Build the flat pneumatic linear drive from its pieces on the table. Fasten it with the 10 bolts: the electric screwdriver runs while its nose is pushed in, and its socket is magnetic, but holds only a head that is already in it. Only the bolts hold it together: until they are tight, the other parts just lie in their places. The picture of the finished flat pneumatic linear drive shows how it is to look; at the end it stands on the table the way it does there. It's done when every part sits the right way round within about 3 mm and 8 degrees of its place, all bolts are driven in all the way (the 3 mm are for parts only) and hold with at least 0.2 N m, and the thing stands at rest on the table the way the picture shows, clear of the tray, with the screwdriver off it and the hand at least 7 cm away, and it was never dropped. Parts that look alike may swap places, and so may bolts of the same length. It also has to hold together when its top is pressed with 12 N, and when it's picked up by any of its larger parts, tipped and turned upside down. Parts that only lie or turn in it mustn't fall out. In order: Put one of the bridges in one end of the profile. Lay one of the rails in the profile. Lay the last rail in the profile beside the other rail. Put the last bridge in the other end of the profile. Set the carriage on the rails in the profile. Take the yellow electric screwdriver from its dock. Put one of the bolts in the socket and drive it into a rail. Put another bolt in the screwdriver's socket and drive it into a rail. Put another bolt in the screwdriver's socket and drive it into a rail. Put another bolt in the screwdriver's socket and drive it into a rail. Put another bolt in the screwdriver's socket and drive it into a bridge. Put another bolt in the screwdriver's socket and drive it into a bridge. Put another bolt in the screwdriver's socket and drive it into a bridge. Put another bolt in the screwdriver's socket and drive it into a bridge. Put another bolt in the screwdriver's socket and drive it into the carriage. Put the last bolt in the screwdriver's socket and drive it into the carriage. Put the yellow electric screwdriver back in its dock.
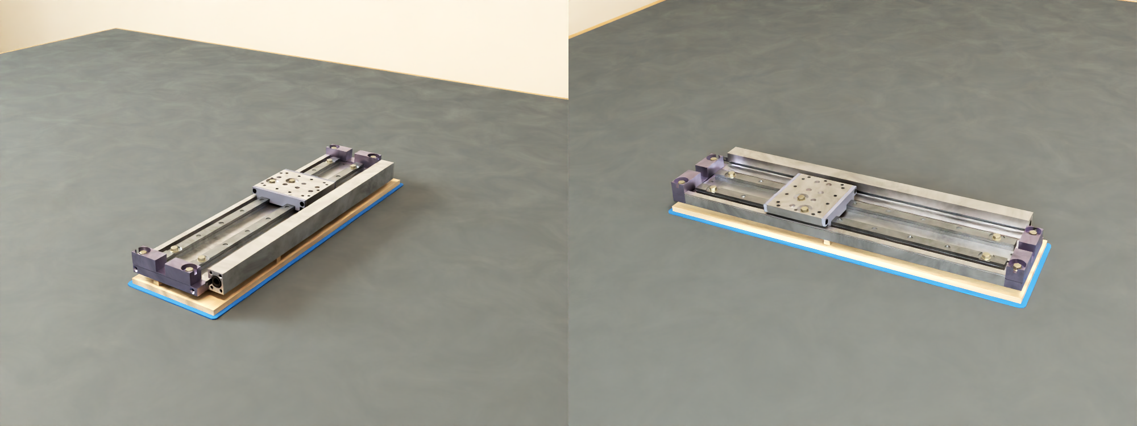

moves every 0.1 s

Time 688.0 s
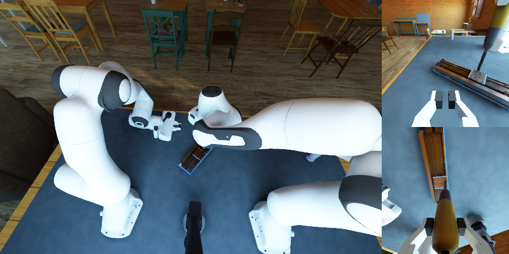C554 R519666356500600501572501431034e585560273 L486696392599515492492500400009e428579345

R500500500
R500500500
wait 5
L500500500500500500540
R500500500 L493499501500500500540
R500502500 L482497502500500500540
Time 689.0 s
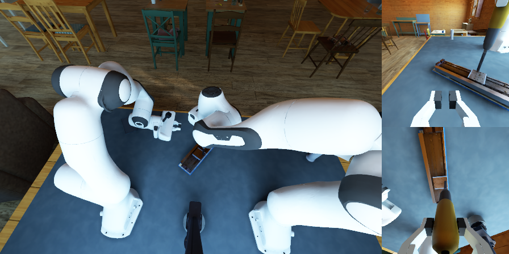C554 R519667356500600501572501431034e585560273 L485695392599515492492500400018e427579345

R500503500 L468495504500500500540
R500502500 L457494505500500500540
R499501500 L452493506500500500533e486498499
R499501500 L455493505
R500502500 L464494503500501500500
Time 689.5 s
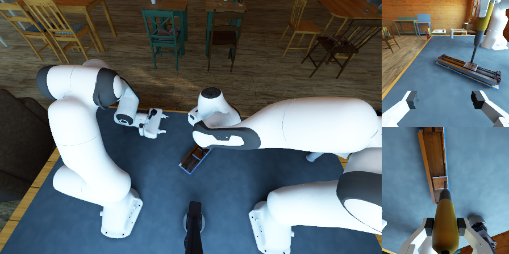C554 R519668356500600501572500430034e584560275 L466693394599515493493500400080e420578344

R501503500 L473496502
R501504500 L485498501
R500504500 L494499500
hold
L500500500
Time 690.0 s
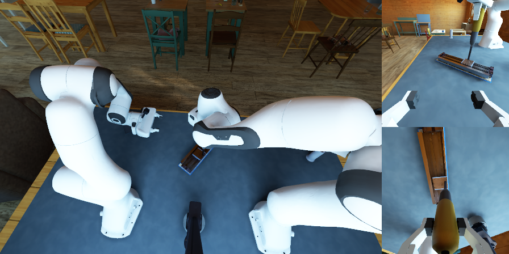C554 R519668356500600501572500431034e584560275 L456691395599515492492500400080e417577344

R500504499
hold
hold
hold
hold
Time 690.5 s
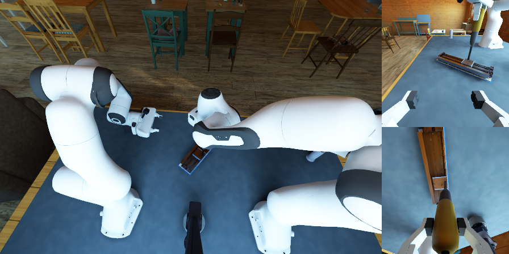C554 R518669356500600501572500431034e584560275 L456691395599515492492500400080e417578344

R500504499
hold
hold
hold
R500504499
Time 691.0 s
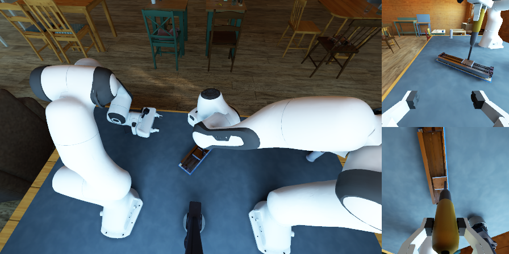C554 R518669356501600501572500431034e584560275 L456691395599515492492500400080e417578344

hold
hold
hold
R501504500
hold
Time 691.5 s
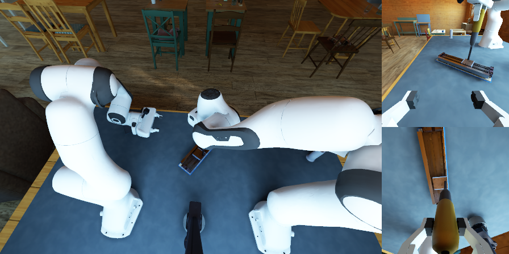C554 R518669356501600501572500431034e584560276 L456691395599515492492500400080e417578344

hold
hold
hold
hold
hold
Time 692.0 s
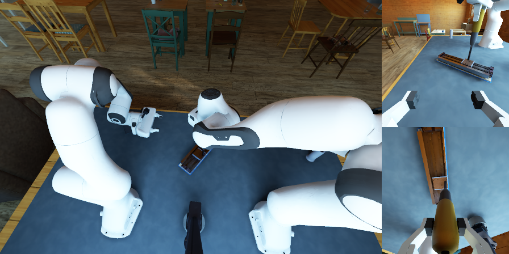C554 R518669356500600501572500431034e584560276 L456691395599515492492500400080e417578344

R501503499
hold
hold
R500504499
hold
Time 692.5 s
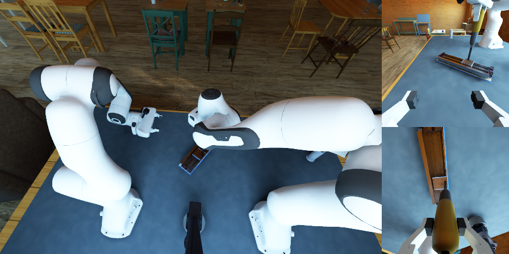C554 R519669356500600501572500431034e584560276 L456691395599515492492500400080e417578344

hold
R501504500
hold
R500504500
hold
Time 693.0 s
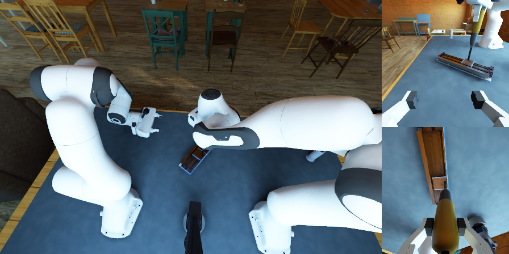C554 R518670356500600501572500431034e584560276 L456691395599515492492500400080e417578344

hold
hold
hold
R501504500
hold
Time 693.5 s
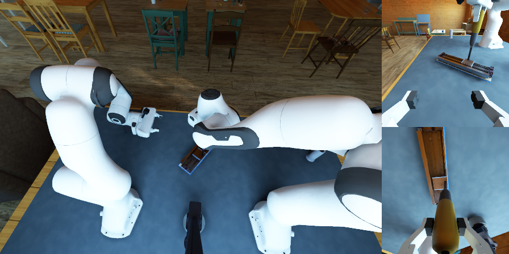C554 R518670356500600501572500431034e584560276 L456691395599515492492500400080e417578344

hold
hold
hold
hold
hold
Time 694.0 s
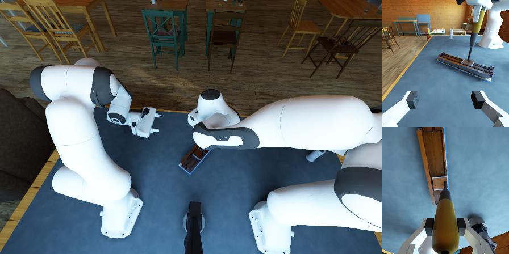C554 R518670356500600501572500431034e584560276 L456691395599515492492500400080e417578344

hold
hold
hold
hold
hold
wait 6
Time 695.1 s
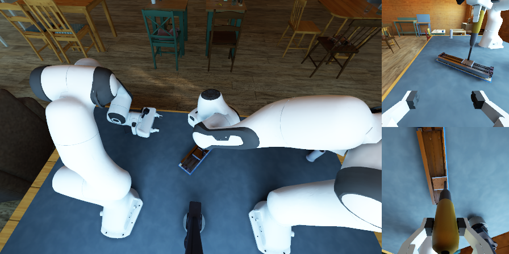C554 R518670356500600501572500431034e584560276 L456691395599515492492500400080e417578344

hold
hold
hold
hold
hold
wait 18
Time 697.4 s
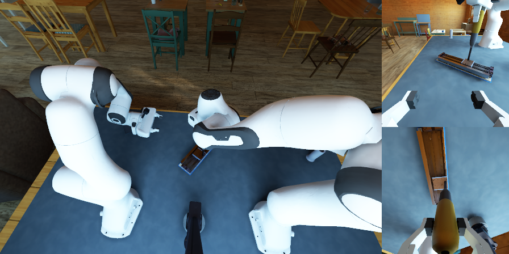C554 R518670356500600501572500431034e584560276 L456691395599515492492500400080e417578344

hold
hold
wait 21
R500502500
R501499500
R501494500
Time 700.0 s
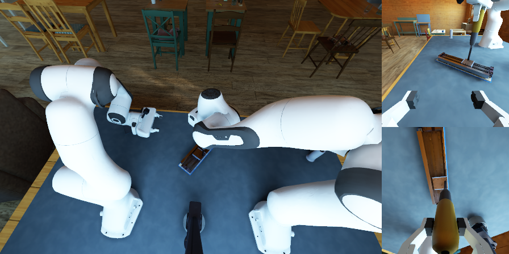C554 R519669356500600500572500431034e584560276 L456691395599515492492500400080e417578344

R501489500
R501481500
R503472500
R509470502500501500500
R524476507500504500500
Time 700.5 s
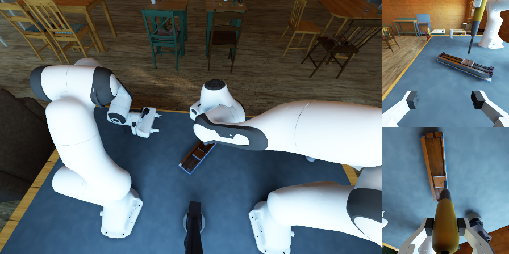C554 R522658357500600501571501430034e586561268 L456691395599515492492500400080e417578344

R539485510499507500500
R548491512499508500500
R551493513500507500500
R552493515500507499500
R550492516500508499500
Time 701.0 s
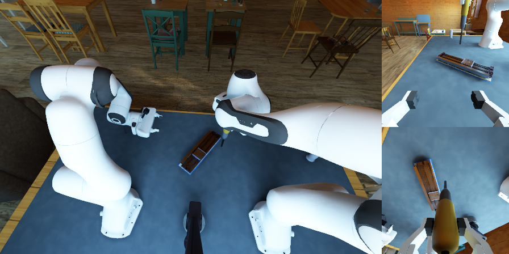C554 R545654363500600501562501422034e589562259 L456691395599515492492500400080e417578344

R549492515500508499500
R549493512500508500500
R550491509500507500500
R551490507500508499500
R551490508500508499500
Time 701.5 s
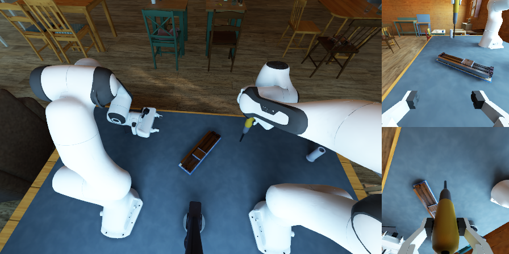C554 R574649370500600500549500413034e590563256 L456691395599515492492500400080e417578344

R551490508500508499500
R551491507500508499500
R551492505501507499500
R551492503500507500500
R550491501500508500500
